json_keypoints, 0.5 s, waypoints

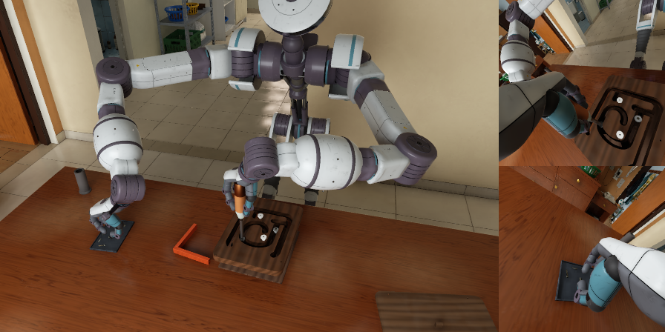R 717 -494 29, 0 0 -100, -23 -97 0, 8, tips 24 38 133, 26 79 135, 9 54 93. L 671 -43 208, 7 0 -100, 59 81 4, 25, tips 21 -32 153, 34 -77 154, 9 -78 154. Base. Camera 1540 242 971, -79 -23 -56, -27 96 -2
{"right": {"points": [716.2, -494.2, 149.1, 719.9, -480.3, 29.1, 713.4, -507.8, 29.1], "thumb": [24.1, 37.8, 133.4], "index": [26.3, 78.9, 135.0], "middle": [8.7, 54.1, 92.6]}, "left": {"points": [662.8, -42.7, 328.2, 683.7, -24.6, 209.3, 657.5, -60.7, 207.6], "thumb": [21.0, -32.4, 153.0], "index": [34.1, -77.1, 154.3], "middle": [8.8, -77.8, 153.9]}, "base": [0.0, 0.0, 0.000]}

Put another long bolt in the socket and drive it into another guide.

{"right": {"points": [716.1, -494.2, 149.2, 719.8, -480.3, 29.2, 713.3, -507.7, 29.2], "thumb": [24.2, 37.9, 133.4], "index": [26.3, 79.0, 135.0], "middle": [8.7, 54.3, 92.5]}, "left": {"points": [660.7, -42.5, 323.7, 677.3, -30.4, 204.5, 659.7, -54.5, 203.4], "thumb": [22.5, -59.3, 145.1], "index": [31.9, -65.4, 150.4], "middle": [8.2, -63.0, 147.5]}, "base": [0.1, 0.0, 0.000]}
